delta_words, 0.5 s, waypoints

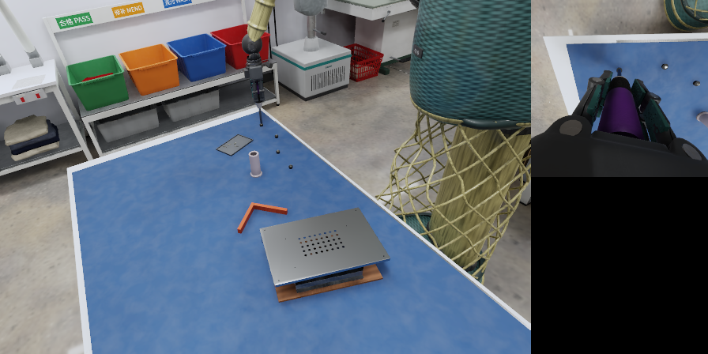R -95 671 1470, 1 100 0, 17 0 -98, 34. Base. Camera 831, -6 61 79, 100 9 0

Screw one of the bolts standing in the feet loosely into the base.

R right 1 down 1 ccw 21 close 10 B500500500
